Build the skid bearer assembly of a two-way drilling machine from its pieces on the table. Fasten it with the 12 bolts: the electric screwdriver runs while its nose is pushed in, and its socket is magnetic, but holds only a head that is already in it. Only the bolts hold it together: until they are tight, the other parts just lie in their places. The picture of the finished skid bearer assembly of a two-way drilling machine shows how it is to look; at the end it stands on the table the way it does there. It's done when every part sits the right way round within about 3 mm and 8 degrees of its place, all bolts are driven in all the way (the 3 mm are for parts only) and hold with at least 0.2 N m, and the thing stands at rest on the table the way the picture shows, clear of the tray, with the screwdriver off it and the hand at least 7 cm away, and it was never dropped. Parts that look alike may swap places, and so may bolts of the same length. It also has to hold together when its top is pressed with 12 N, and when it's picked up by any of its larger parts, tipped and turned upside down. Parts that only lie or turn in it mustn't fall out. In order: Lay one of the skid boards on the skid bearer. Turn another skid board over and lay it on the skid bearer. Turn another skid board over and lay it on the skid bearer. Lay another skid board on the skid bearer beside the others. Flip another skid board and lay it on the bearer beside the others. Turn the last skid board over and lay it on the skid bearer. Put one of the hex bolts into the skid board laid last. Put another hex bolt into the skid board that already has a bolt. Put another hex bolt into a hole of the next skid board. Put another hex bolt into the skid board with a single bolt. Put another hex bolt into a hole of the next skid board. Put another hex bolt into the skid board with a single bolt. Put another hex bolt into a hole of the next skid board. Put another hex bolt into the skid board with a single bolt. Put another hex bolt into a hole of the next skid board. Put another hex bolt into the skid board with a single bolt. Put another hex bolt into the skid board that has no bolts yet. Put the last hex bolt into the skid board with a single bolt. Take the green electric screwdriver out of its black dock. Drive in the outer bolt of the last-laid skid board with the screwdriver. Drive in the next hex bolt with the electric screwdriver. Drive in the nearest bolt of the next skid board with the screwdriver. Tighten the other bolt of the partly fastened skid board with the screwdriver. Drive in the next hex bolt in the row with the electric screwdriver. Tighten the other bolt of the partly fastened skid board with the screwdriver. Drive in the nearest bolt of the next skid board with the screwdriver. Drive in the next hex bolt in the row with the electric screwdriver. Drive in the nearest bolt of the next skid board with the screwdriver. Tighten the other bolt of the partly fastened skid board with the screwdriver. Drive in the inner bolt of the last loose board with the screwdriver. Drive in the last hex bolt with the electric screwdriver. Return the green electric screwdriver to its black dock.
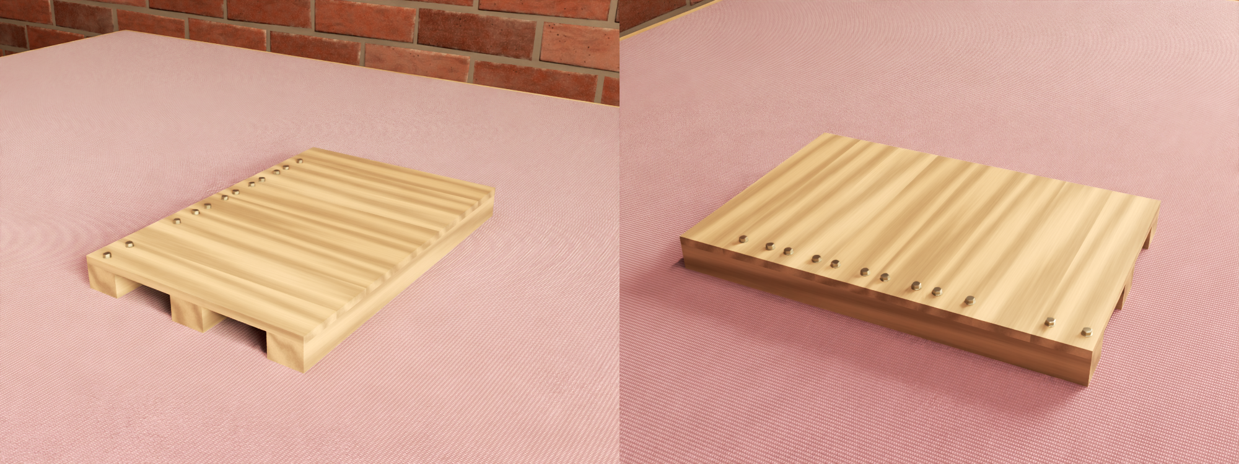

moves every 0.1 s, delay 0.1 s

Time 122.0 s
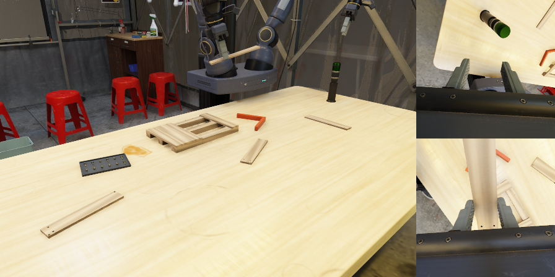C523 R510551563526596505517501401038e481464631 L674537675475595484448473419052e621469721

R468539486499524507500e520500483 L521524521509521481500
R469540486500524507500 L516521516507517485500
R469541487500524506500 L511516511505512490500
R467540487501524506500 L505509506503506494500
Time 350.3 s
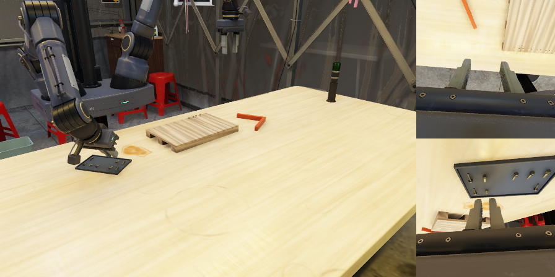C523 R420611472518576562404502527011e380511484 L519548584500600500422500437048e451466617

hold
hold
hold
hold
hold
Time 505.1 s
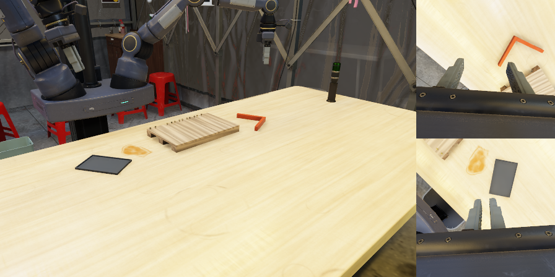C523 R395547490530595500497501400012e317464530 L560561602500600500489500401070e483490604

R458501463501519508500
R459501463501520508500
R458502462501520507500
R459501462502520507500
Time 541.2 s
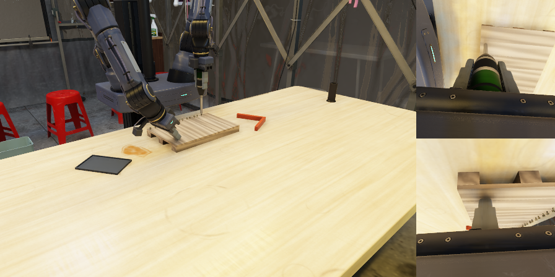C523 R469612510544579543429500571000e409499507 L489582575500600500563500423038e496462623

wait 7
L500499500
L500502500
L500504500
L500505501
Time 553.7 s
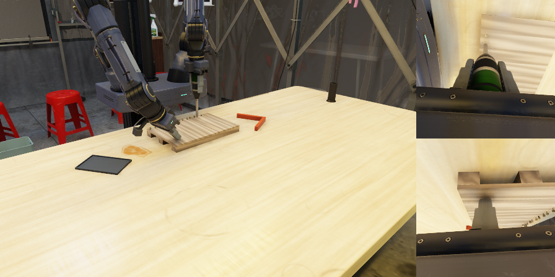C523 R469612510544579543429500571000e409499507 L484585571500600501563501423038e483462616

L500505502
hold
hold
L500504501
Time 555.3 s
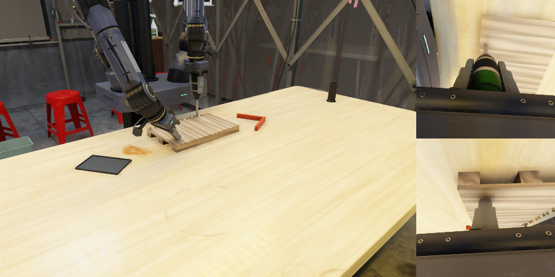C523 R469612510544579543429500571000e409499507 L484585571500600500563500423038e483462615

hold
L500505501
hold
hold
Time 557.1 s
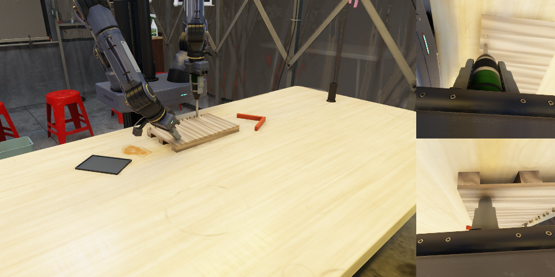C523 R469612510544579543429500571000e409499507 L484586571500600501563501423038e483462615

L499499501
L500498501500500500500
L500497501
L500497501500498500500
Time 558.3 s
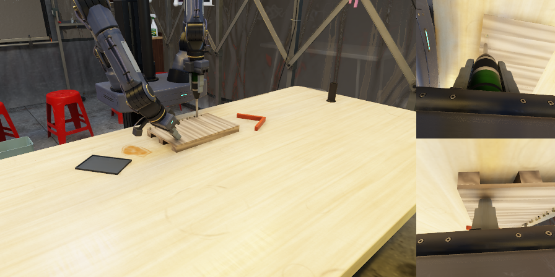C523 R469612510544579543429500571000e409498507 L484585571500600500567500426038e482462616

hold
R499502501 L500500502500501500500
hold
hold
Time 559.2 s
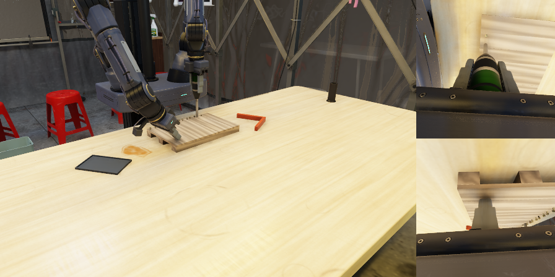C523 R469612510544579543429500571000e409499507 L484585571500600500563500423038e483462616

hold
L500503501
L500504501
hold
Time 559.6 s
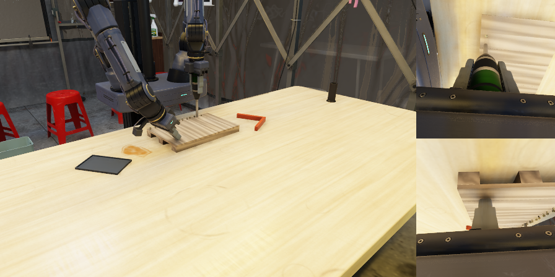C523 R469612510544579543429500571000e409499507 L484586571500600501563501423038e483462615

hold
L500504502
hold
hold
hold
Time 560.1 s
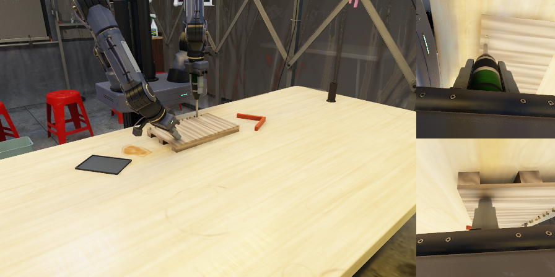C523 R469612510544579543429500571000e409499507 L484586571500600500563500423038e483462615

hold
hold
L500505501
hold
L500504501
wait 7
Le485501494
hold
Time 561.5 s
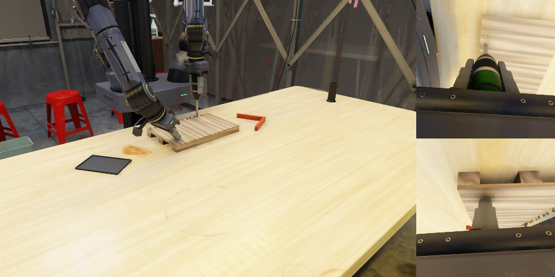C523 R469612510544579543429500571000e409499507 L484586570500600501563501423038e483462615

hold
hold
hold
L500504502
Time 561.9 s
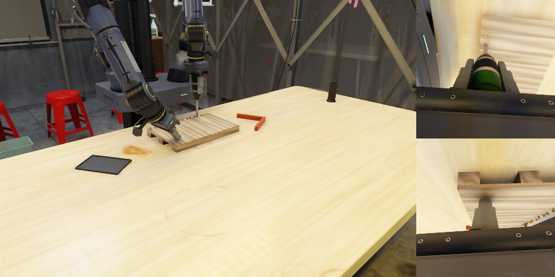C523 R469612510544579543429500571000e409499507 L484586570500600501563501423038e479462614

hold
hold
hold
hold
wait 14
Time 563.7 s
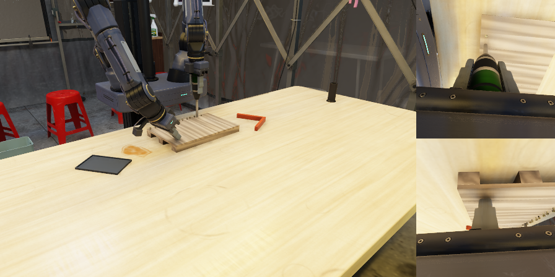C523 R469612510544579543429500571000e409499507 L484586571500600501563501423038e479462614

hold
hold
hold
hold
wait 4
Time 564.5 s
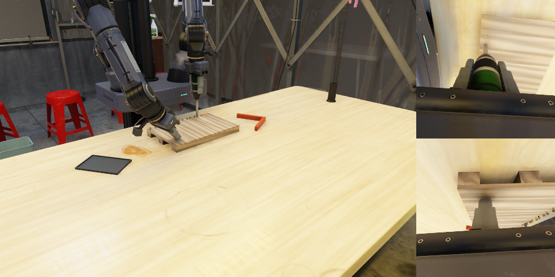C523 R469612510544579543429500571000e409499507 L484586571500600501563501423038e479462614

hold
hold
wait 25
L500502502
L500499502
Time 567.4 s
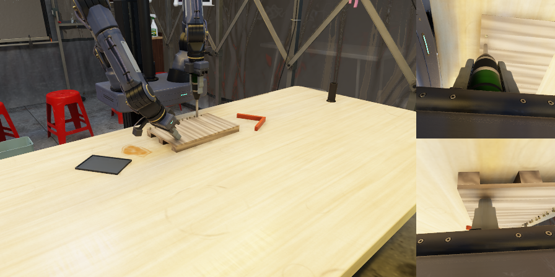C523 R469612510544579543429500571000e409499507 L484586571500600501563501423038e479462614

L500494502
L500491502
L498490500
L496490497
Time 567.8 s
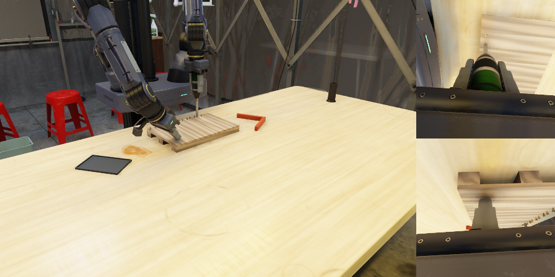C523 R469612510544579543429500571000e409498507 L484584571500600500563500422038e480462617

L493494494
R499503501 L493497494
L495500497
L497500499
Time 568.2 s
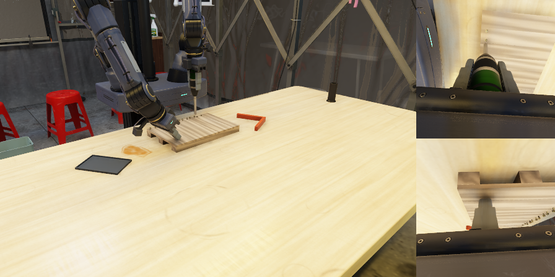C523 R469612510544579543429500571000e409498507 L482582569500600501563501422038e478461617

hold
hold
R499502501
hold
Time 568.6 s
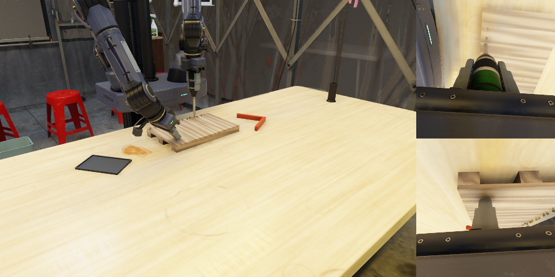C523 R469612510544579543429500571000e409499507 L481582568500600501563501423038e478462617

L500499501
hold
hold
hold
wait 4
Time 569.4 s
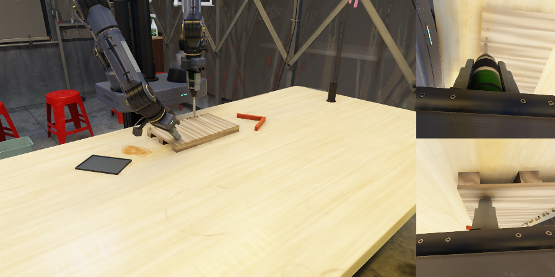C523 R469612510544579543429500571000e409498507 L481582568500600501563501423038e478462617

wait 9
L500499501
L500502501
L500504500
L500505501
L500506501
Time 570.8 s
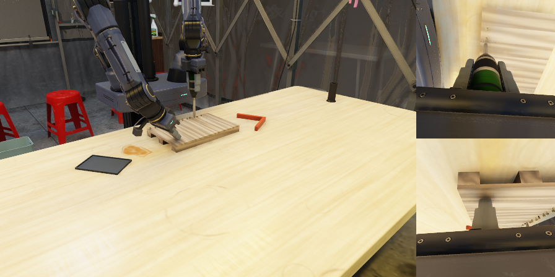C523 R469612510544579543429500571000e409498507 L481583568500600501563501423038e478462616

hold
L500504501
hold
L500503502
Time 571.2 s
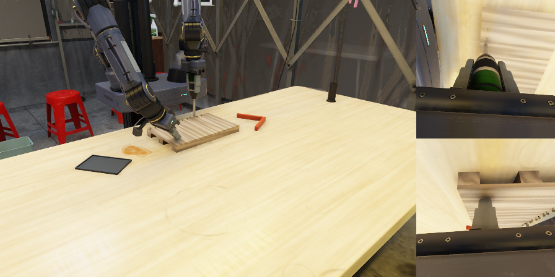C523 R469612510544579543429500571000e409498507 L481584568500600501563501423038e477462614

L500503502
hold
L500504501
hold
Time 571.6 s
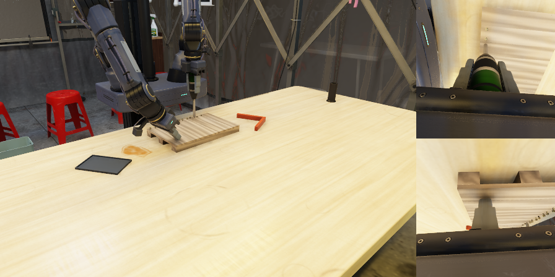C523 R469612510544579543429500571000e409499507 L481584568500600501563501423038e477462614

R500503501
L500504502
R500502501
hold
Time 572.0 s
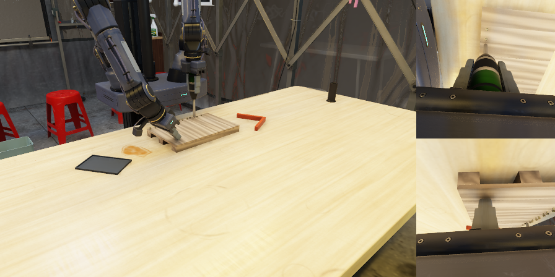C523 R469612510544579543429500571000e409499507 L481585568500600501563501423038e477463613

L500504501
hold
L500504502
L500504502
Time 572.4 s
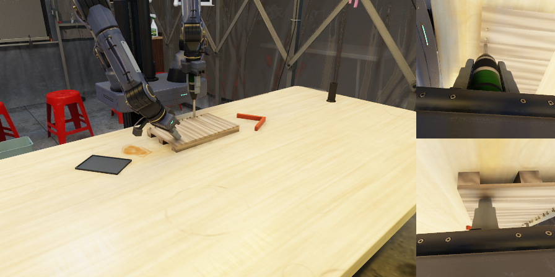C523 R469612510544579543429500571000e409499507 L481585568500600501563501423038e477463613

hold
hold
L500505502
hold
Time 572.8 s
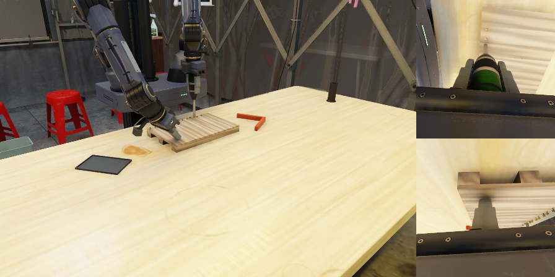C523 R469612510544579543429500571000e409499507 L481585568500600501563501423038e477463613

L500504502
hold
hold
L500504501
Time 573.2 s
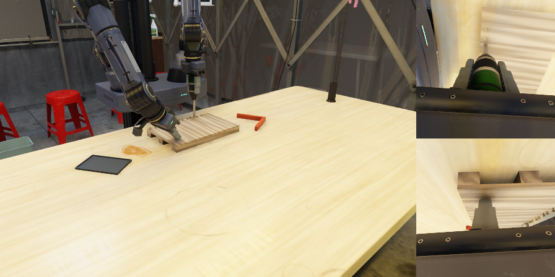C523 R469612510544579543429500571000e409499507 L481585568500600501563501423038e477463613

hold
L500505502
hold
L500504502
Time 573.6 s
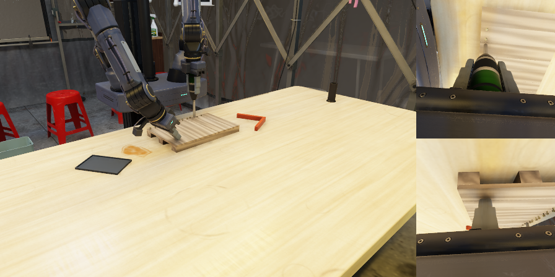C523 R469612510544579543429500571000e409499507 L481585568500600501563501423038e477463613

hold
hold
L500504502
L500505502
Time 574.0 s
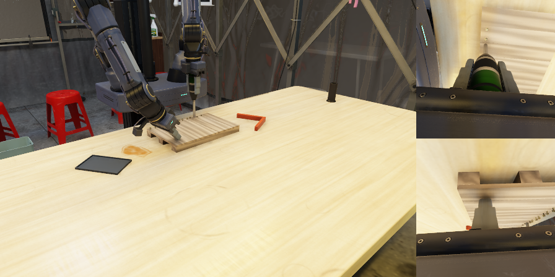C523 R469612510544579543429500571000e409499507 L481586568500600501563501423038e477463613

hold
hold
hold
hold
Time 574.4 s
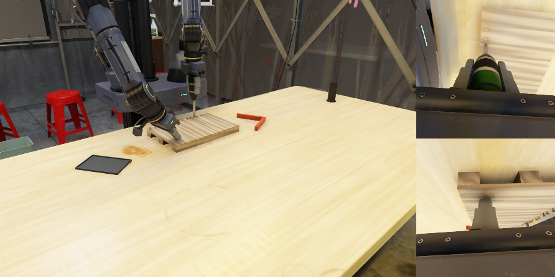C523 R469612510544579543429500571000e409499507 L481586568500600501563501423038e477463613

hold
hold
hold
hold
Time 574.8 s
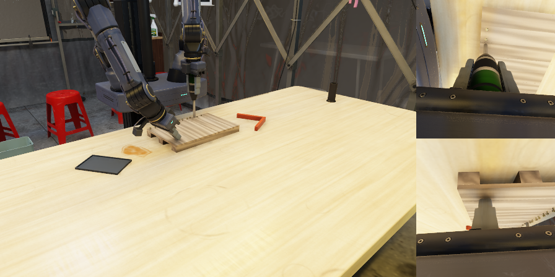C523 R469612510544579543429500571000e409499507 L481586568500600501564501423038e477463613

L500505501
hold
hold
hold
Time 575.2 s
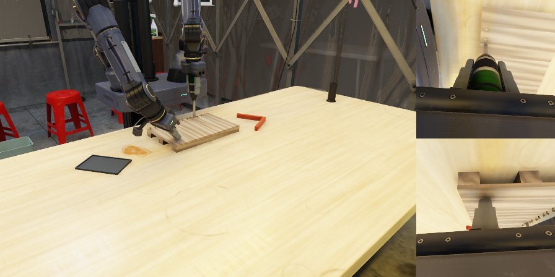C523 R469612510544579543429500571000e409499507 L481586568500600501563501423038e477463612

hold
hold
Le477504495
hold
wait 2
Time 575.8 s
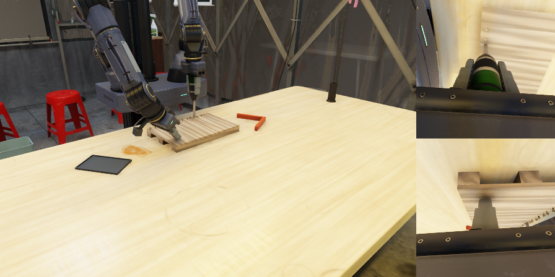C523 R469612510544579543429500571000e409499507 L481586568500600501563501423038e471463612

hold
hold
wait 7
L500504502
L500503502
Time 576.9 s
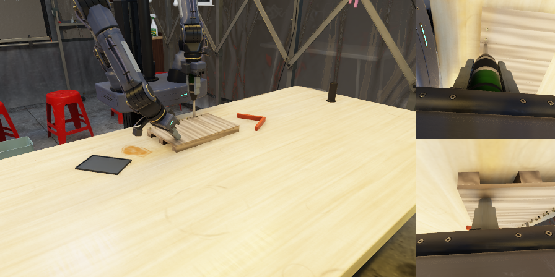C523 R469612510544579543429500571000e409499507 L481586568500600501563501423038e471464612

L500500502
L500495502
L500492502
L499491501
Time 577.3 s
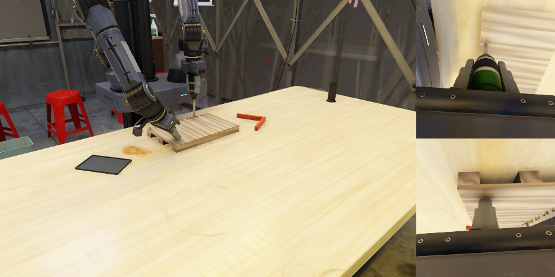C523 R469612510544579544429500571000e409499507 L481584568500600501563500423038e471463614

L497489499
L494491495
L492495493
L491499493499500500500
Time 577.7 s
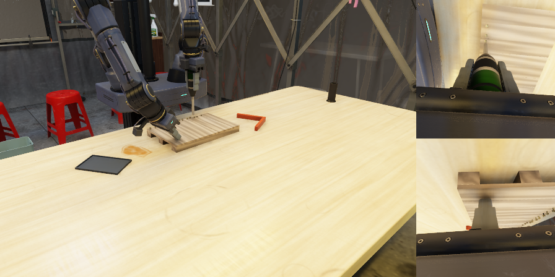C523 R469612510544579543429500571000e409498507 L479581567500600501563501423038e471462616

L492501494
L495501497
L498501500
hold
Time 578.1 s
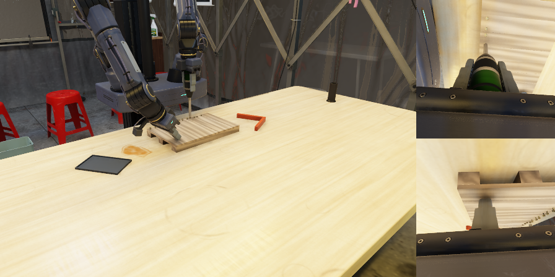C523 R469612510544579543429500571000e409498507 L476582564500600500563500423038e469463615

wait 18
L500499501
L500502501
L500504501
L500505501
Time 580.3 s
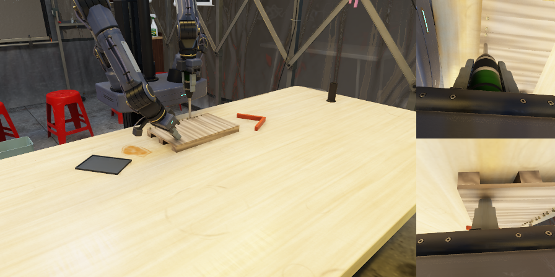C523 R469612510544579543429500571000e409498507 L476583564500600500563500423038e469463614

L500506501
hold
hold
L500503501
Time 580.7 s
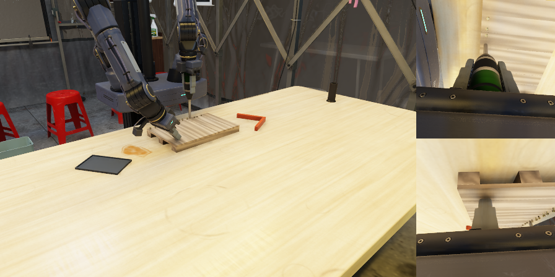C523 R469612510544579543429500571000e409499507 L476584564500600500563500423038e469464612

L500503501
L500504501
hold
hold
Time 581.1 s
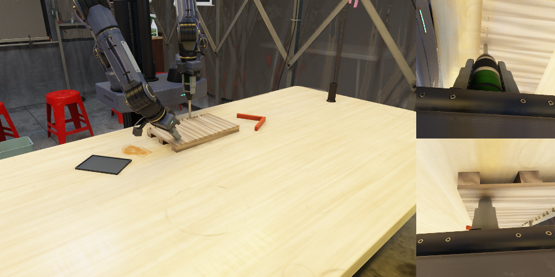C523 R469612510544579543429500571000e409499507 L476584564500600500563500423038e468464612

L500504501
hold
hold
hold
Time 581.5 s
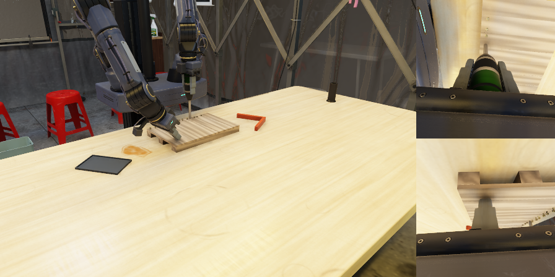C523 R469612510544579543429500571000e409499507 L476585564500600500563500423038e468464612

L500504501
hold
L500504501
hold
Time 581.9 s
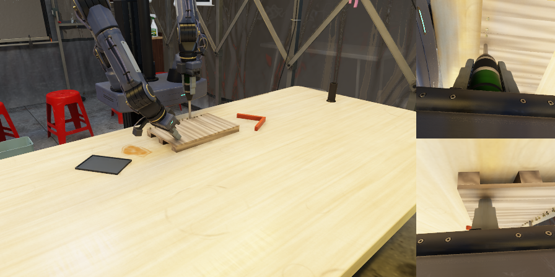C523 R469612510544579543429500571000e409499507 L476585564500600500563500423038e468464611

hold
L500504501
hold
hold
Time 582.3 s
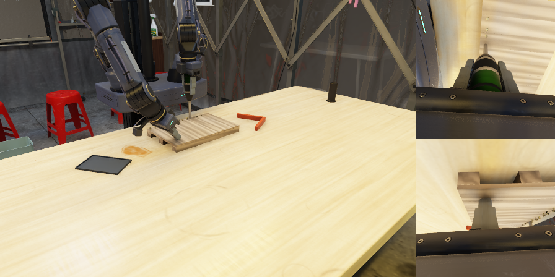C523 R469612510544579543429500571000e409499507 L476585564500600500563500423038e468464611

L501504501
hold
L500504501
L500504501
